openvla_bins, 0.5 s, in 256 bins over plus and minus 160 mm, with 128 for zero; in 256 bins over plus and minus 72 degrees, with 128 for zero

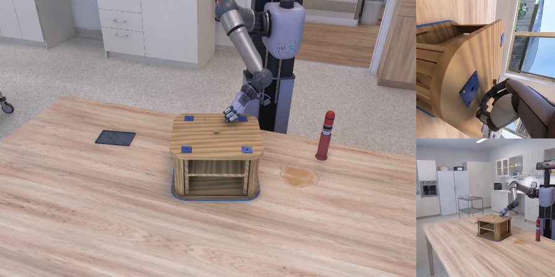R 63 -71 1398, -67 50 55, -26 54 -80, 0, tips 15 34 90, 16 45 91, 5 38 53, -9 36 47. Base. Camera 912, 1 -83 -56

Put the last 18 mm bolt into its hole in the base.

130 128 127 134 116 146 0 128 128 128 128 128 128 128 128 128 128 128 128 128 128 128
